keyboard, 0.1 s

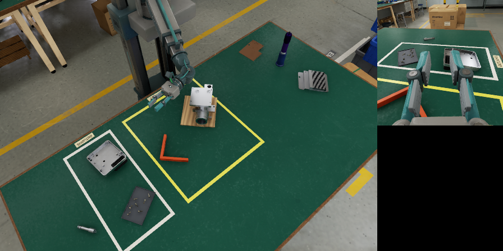R -197 980 748, -63 1 -78, -78 0 63, 28. Base. Camera 1185, -4 84 55, 100 5 0

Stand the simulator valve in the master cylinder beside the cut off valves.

B 0 -28 -0.1
